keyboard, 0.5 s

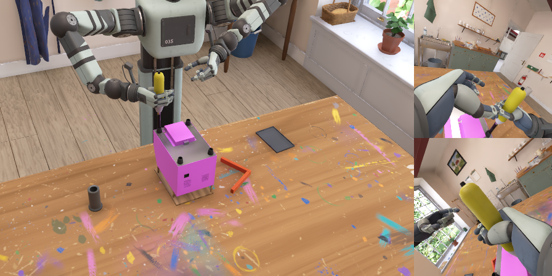R -59 871 1308, 94 -3 35, 35 -1 -94, 0, tips 11 48 96, 17 36 102, 4 32 100, -10 36 101. L 0 804 1325, -88 33 -34, -36 0 93, 34, tips 12 -7 104, 12 -72 105, 6 -36 63, -8 -34 55. Base. Camera 1218, 4 63 78, 100 -7 0

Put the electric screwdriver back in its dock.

R> d1 r18 w1 L> d73 f34 w9 k1 q2 j2 x1
